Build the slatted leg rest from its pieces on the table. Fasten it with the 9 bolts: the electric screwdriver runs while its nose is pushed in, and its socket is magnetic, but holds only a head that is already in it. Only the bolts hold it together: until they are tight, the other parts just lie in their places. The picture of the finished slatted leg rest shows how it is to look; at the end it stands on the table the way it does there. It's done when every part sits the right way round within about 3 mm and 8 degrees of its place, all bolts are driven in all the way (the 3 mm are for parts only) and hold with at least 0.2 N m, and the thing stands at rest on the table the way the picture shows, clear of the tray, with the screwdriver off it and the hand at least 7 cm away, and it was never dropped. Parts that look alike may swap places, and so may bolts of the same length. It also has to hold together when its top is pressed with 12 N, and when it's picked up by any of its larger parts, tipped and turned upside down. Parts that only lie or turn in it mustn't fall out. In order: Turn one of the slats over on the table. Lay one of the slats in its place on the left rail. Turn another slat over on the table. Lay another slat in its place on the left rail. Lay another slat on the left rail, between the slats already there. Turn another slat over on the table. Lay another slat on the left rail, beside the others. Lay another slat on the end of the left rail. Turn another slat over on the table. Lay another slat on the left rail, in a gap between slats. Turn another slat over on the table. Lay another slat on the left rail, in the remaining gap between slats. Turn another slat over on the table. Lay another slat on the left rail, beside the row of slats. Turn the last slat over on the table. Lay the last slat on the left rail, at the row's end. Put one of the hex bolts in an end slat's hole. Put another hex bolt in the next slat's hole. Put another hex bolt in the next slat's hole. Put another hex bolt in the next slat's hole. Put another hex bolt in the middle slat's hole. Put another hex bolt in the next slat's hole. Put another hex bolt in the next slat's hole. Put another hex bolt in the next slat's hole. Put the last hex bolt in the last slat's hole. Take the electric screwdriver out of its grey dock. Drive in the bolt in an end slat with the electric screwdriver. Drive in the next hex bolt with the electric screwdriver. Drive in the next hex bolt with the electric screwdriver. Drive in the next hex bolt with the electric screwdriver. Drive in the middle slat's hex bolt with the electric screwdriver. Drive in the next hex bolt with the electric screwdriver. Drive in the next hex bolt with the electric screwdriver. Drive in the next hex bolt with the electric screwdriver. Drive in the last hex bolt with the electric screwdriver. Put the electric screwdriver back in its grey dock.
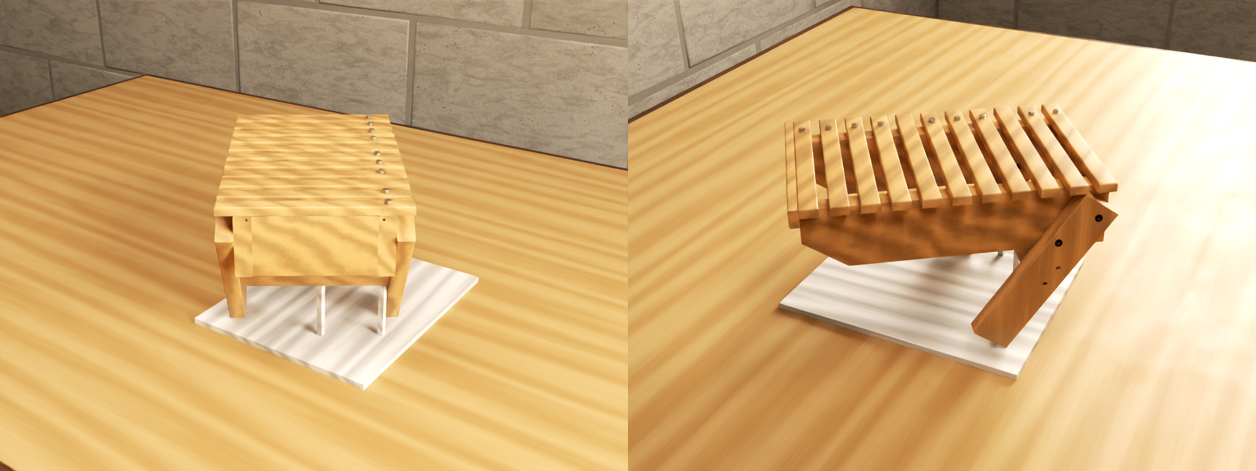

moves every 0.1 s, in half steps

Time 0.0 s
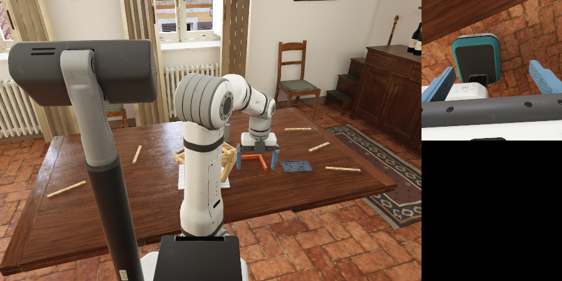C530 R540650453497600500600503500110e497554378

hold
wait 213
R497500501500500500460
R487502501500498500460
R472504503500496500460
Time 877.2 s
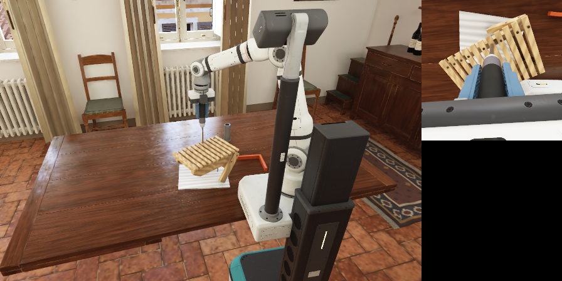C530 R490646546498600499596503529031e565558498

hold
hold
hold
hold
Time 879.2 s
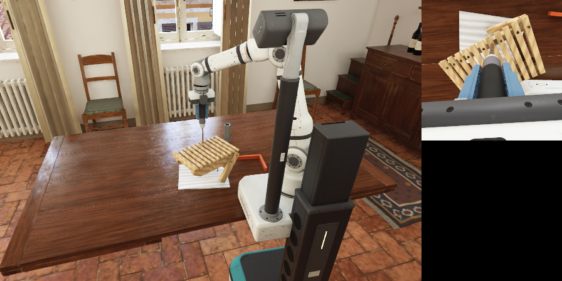C530 R490646546498600499596503529031e564558499

hold
R500508500
hold
hold
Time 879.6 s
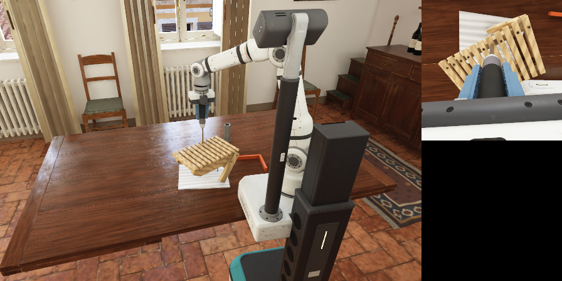C530 R490646546498600499596503529031e564558499

hold
hold
hold
hold
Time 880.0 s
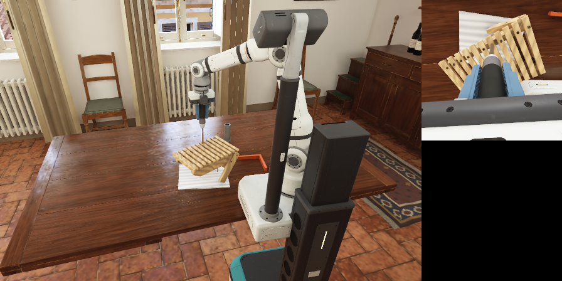C530 R490646546498600499596503529031e564558499

R499508502
hold
hold
R500506500
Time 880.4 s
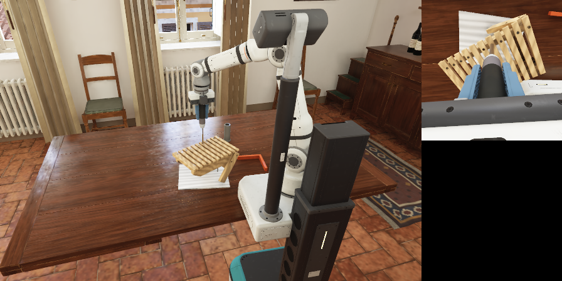C530 R490647547498600498596503529031e564558499

hold
hold
hold
hold
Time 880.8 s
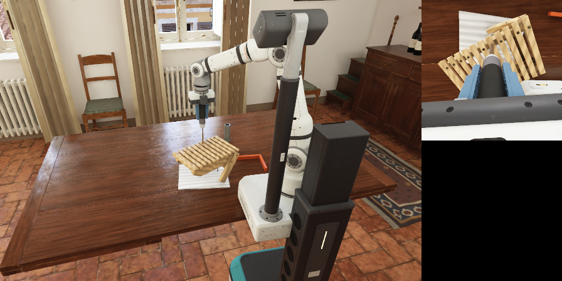C530 R490647546498600498596503529031e564558499

hold
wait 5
R500508500
hold
hold
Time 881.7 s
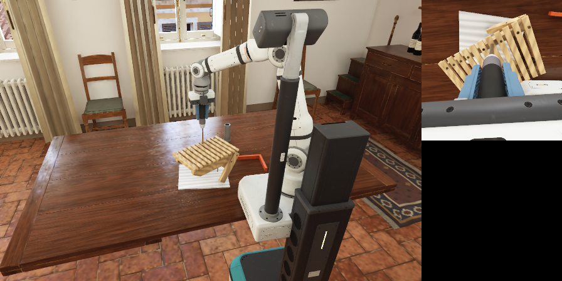C530 R490647546498600499596503529031e564558499

hold
hold
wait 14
R500500500
R498468499
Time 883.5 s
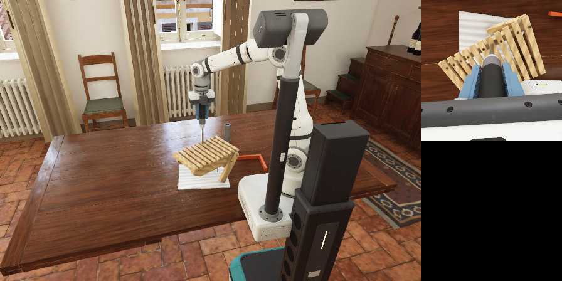C530 R490646546498600499596503529031e564558499

R499442497
R501448496
R501474498
R502498504
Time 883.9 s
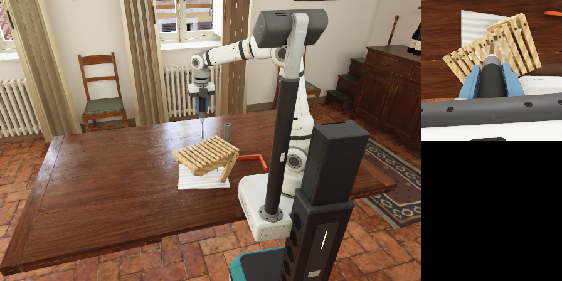C530 R490638546498600499596503529031e566557497

R506508506
R508514506
R507518507
R507516507
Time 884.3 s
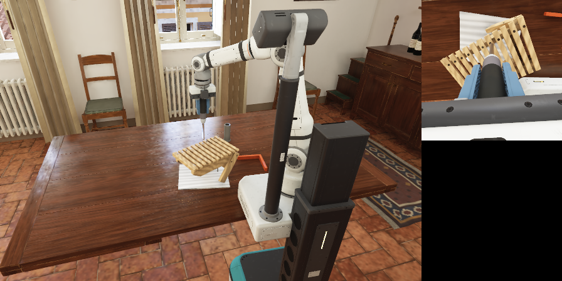C530 R491641547498600499596503529031e566557498

R505510503
R502504501
hold
hold
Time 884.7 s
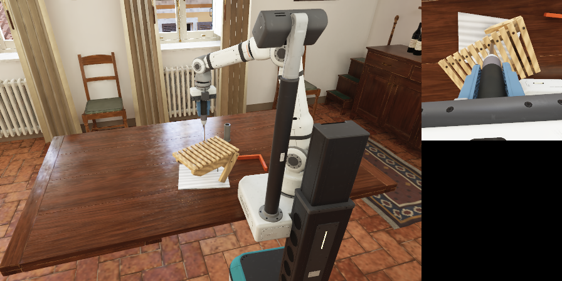C530 R492643548498600499596503529031e566557498

hold
hold
hold
hold
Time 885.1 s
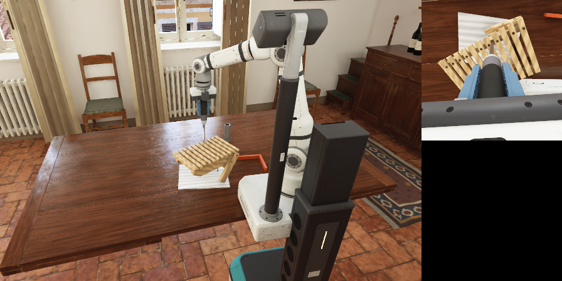C530 R492643548498600499596503529031e566557498

hold
hold
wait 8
R502498501500498500500
R503496502500494500500
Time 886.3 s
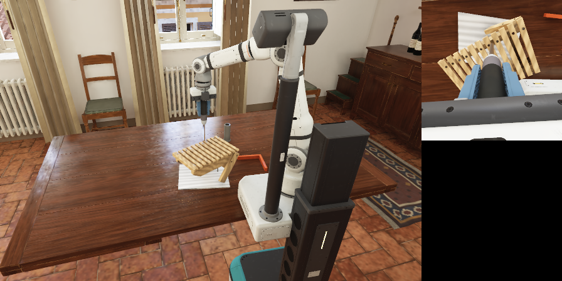C530 R492643548498600499595503530031e566557498

R505496503500488500500
R507496504502480501500
R508498506502472501500
R510498507500466500500
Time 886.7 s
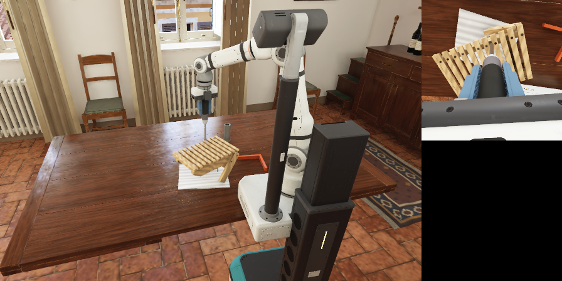C530 R493642549497600499589503546031e567557498

R510498507500464500500
R508498506500464500500
R508496503500466500500
R507496504500472500500
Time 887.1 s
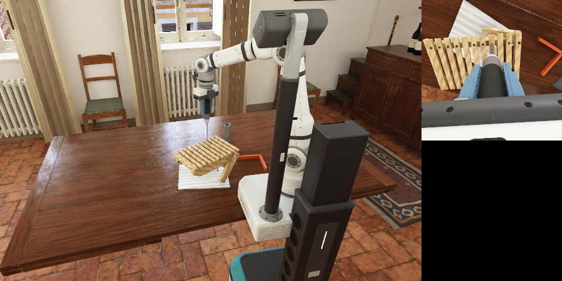C530 R495642550498600498574503567031e568557498

R505498503500478500500
R503498502500486500500
R502498501500492500500
R502498501500496500500
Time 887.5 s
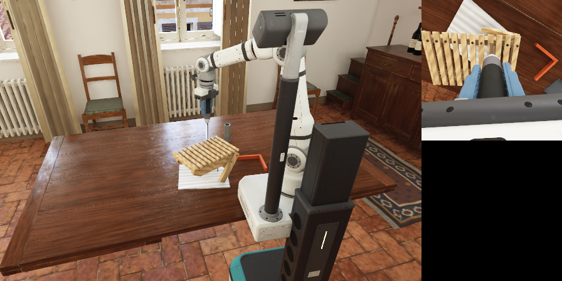C530 R495642551498600498568503574031e568557498

hold
R500498500
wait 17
R498500499
hold
hold
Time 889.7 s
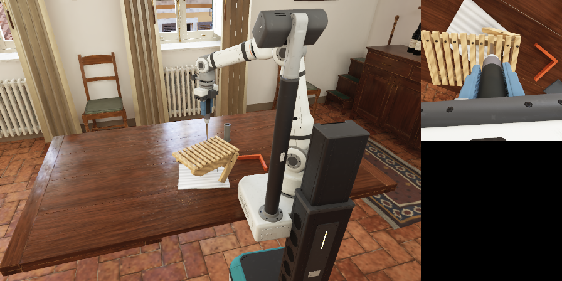C530 R495643551498600498568503574031e568557498

R501500498
hold
R501500498
R500500500
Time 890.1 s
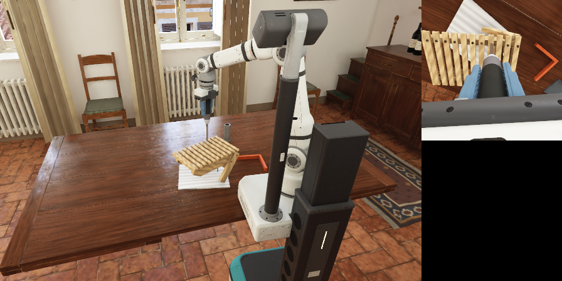C530 R495643550498600498568503574031e568557498

R498500499
R498500499
hold
R501500498
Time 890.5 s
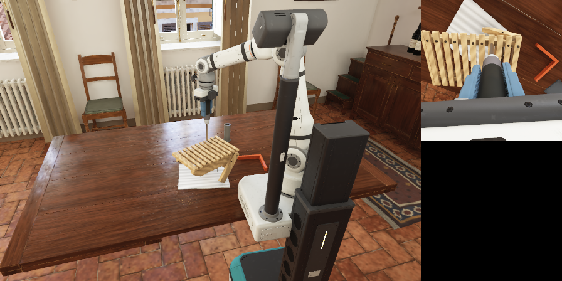C530 R495643550498600498568503574031e568557498

hold
R500500500
R500500500
hold
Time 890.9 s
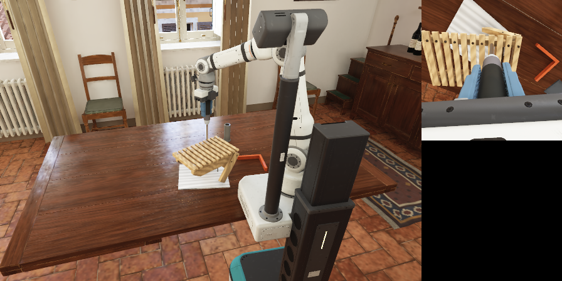C530 R495644550498600498568503574031e568557498

R499500497
hold
hold
R500500500
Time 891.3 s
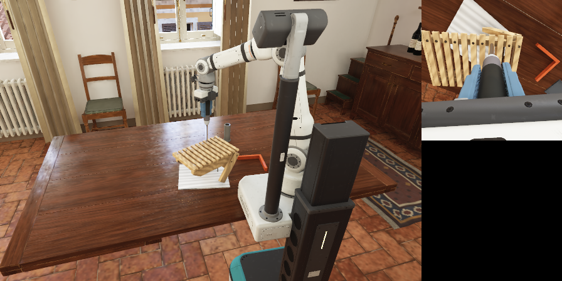C530 R495644550498600498568503574031e568557498

hold
R498500499
hold
hold
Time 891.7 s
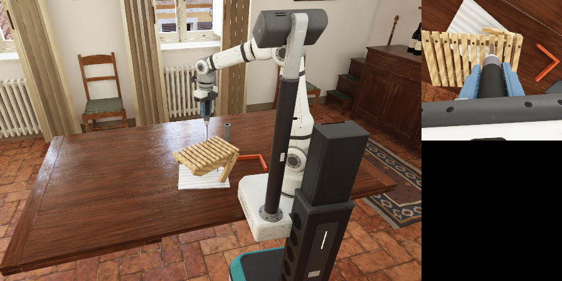C530 R495644550498600498568503574031e568557498

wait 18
R500498500
hold
R500496500
R501494498
R501494498
hold
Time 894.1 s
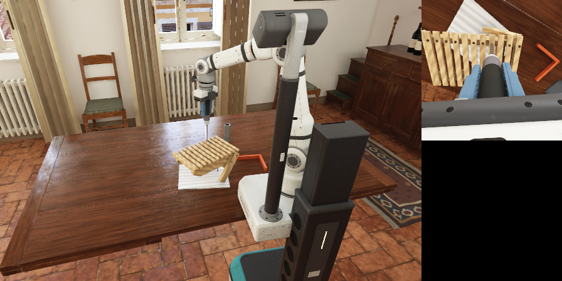C530 R495644550498600498568503574031e568557498

hold
hold
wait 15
R500500500
hold
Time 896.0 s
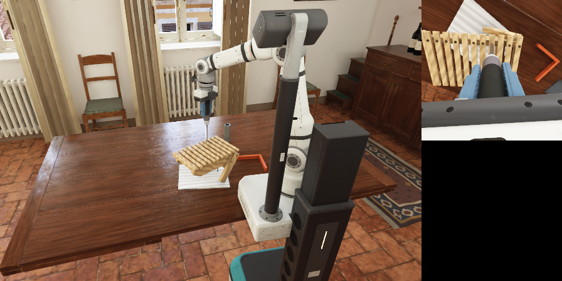C530 R495644550498600498568503574031e568557498

R500500500
R500500500
hold
R500500500
R500500500
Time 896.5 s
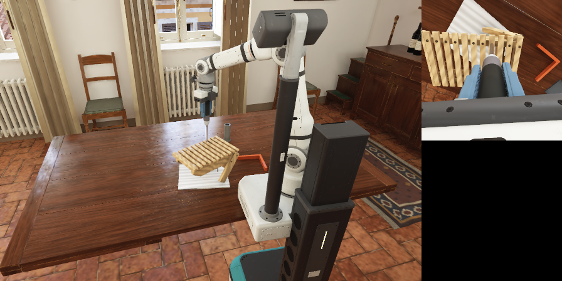C530 R495644550498600498568503574031e568557498

R500502500
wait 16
R500504500
R500506500
hold
R500506500
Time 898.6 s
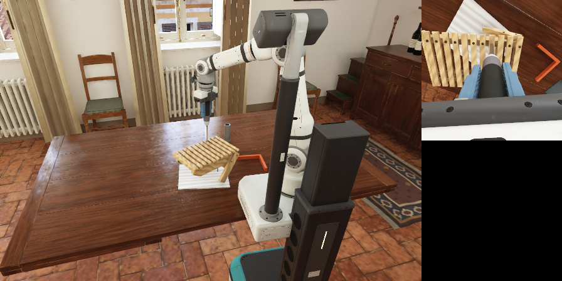C530 R495645550498600498568503574031e567557498

hold
R500506500
R500508500
hold
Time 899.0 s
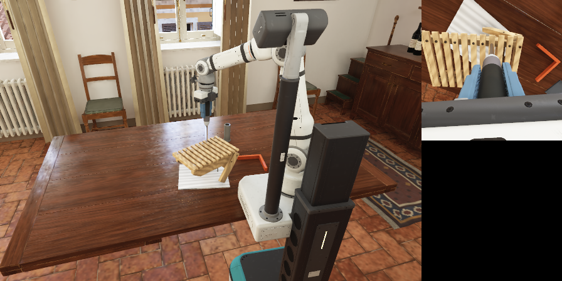C530 R495645550498600498568503574031e567557498

hold
hold
hold
R500506500
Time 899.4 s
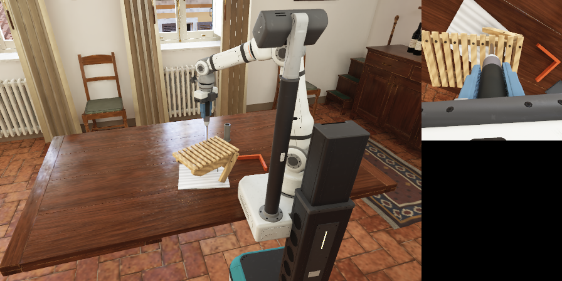C530 R495645550498600498568503574031e567557498

R500508500
hold
hold
hold
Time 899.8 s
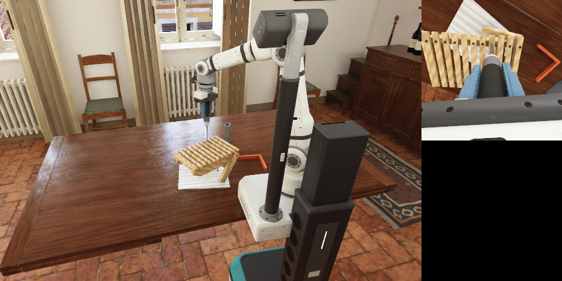C530 R495645550498600498567503574031e567557498

hold
hold
R500508500
hold
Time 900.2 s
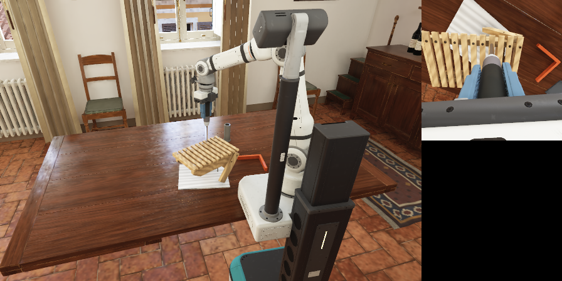C530 R495646550498600498567503574031e567557498

hold
hold
hold
hold
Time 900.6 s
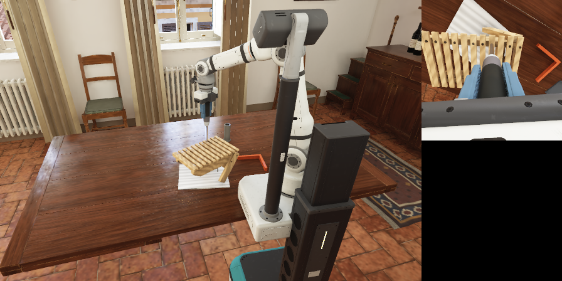C530 R495646550498600498567503574031e567557498

R500508500
hold
hold
hold
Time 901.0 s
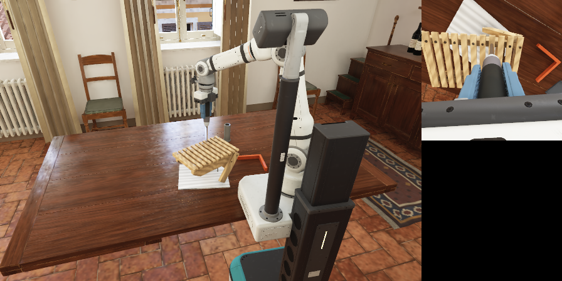C530 R495646550498600498567503574031e567557498

hold
hold
R500508500
hold
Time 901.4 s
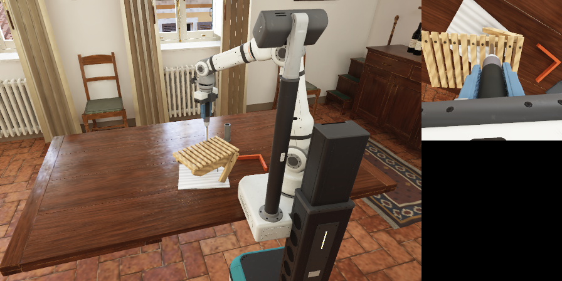C530 R495646550498600498567503574031e567557498

hold
hold
hold
hold
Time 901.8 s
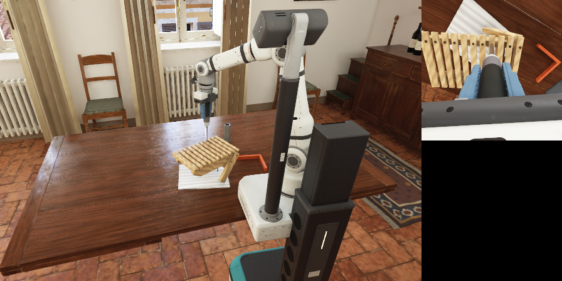C530 R495646550498600498567503574031e567557498

R500508500
hold
hold
hold
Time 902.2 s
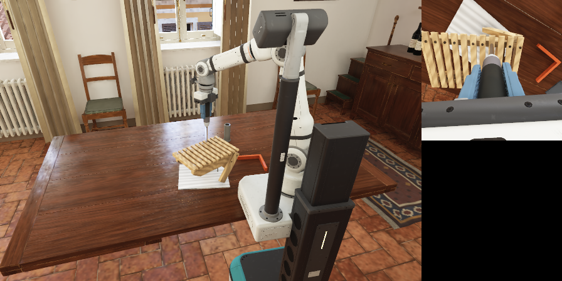C530 R495646550498600498567503574031e567557498

hold
hold
R500508500
hold
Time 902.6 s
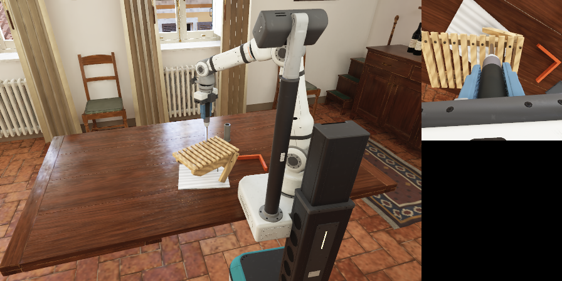C530 R495646550498600498567503574031e567557498

hold
hold
hold
hold
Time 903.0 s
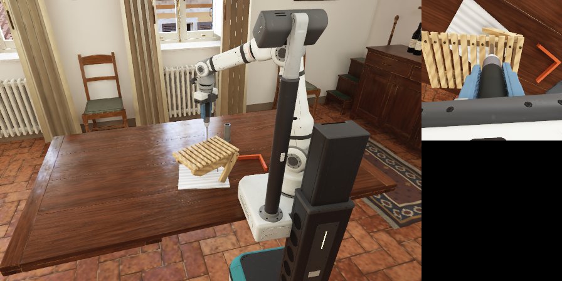C530 R495646550498600498567503574031e567557498

hold
R500508500
hold
hold
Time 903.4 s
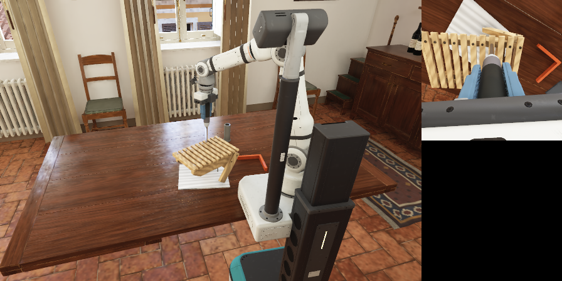C530 R495647550498600498567503574031e567557498

hold
hold
hold
hold
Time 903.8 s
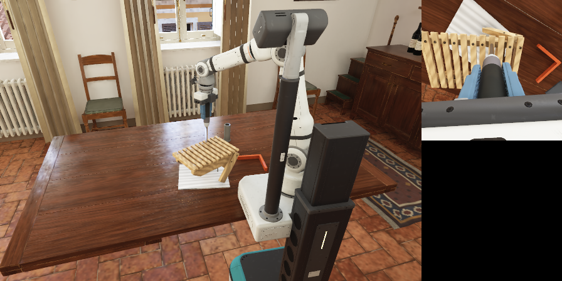C530 R495647550498600498567503574031e567557498

hold
hold
hold
hold
hold
hold
hold
R500508500
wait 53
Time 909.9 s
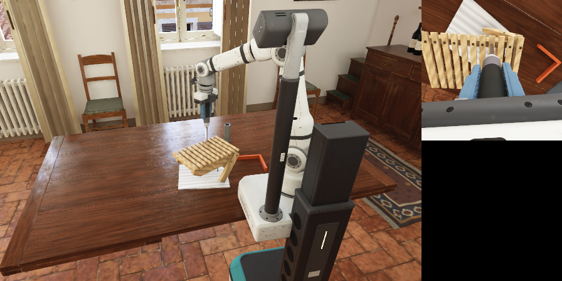C530 R495647550498600498568503574031e567557498

hold
hold
R500488500
R502454501
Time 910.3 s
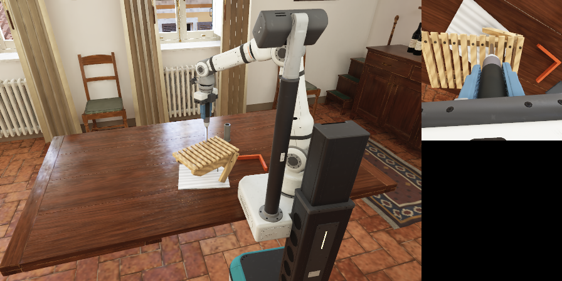C530 R495646550498600498568503574031e567557498

R503444499
R504456498
R505484503
R511502512
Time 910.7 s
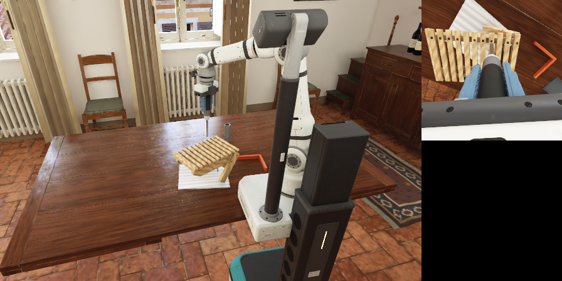C530 R495638550498600498567503574031e569557497

R522512517
R529516522
R528516523
R521512519
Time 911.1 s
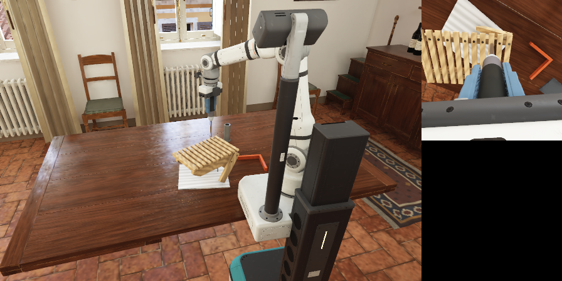C530 R500641554498600498568503574031e571557498

R512506511
R505502503
hold
hold
R501498498
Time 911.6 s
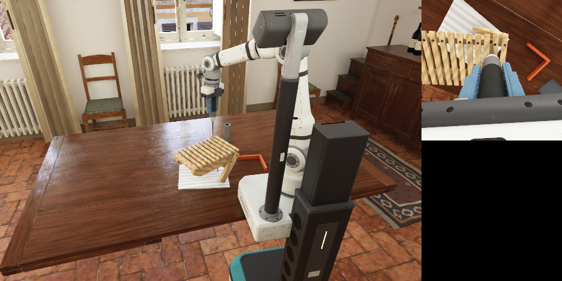C530 R502642556498600498568503574031e571557498

hold
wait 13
R500498500500502500500
R501498498500504500500
R503498499500510500500
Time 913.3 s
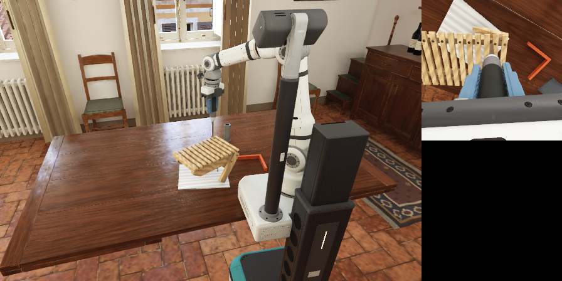C530 R502642556498600498569503572031e571556498

R505498503500518500500
R507498504500520500500
R507498504498520499500
R505498503500516500500
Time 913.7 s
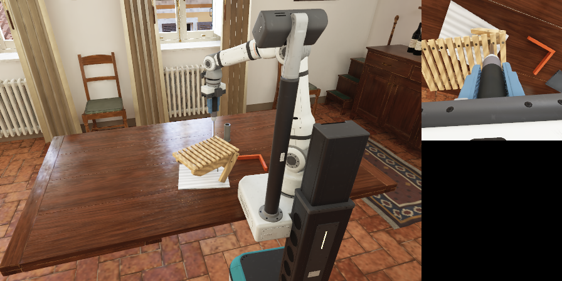C530 R503642557498600498579503562031e571556498

R501498503500510500500
hold
R500498500500502500500
hold
hold
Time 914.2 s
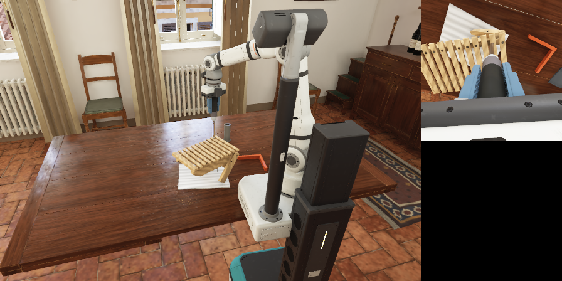C530 R503642557498600498581503559031e571556498

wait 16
R502500501
hold
hold
R500500500
